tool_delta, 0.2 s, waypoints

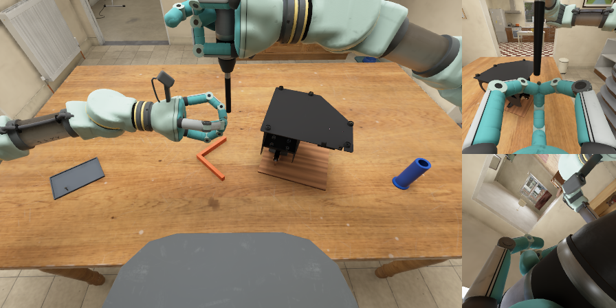R -84 112 324, -100 1 -1, 1 16 -99, 2, tips 0 0 136, -5 -3 83, 14 -16 80. L -7 307 338, 99 10 1, 6 -50 -86, 0, tips 0 9 131, 7 -4 131, -6 -4 131. Base. Camera 596, 0 77 63, 100 0 0

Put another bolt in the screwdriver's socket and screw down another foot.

R506504504500501500501t500500500i514521440m466518441 L500500500501500500500t500500500i498501499m502501499 B500500501
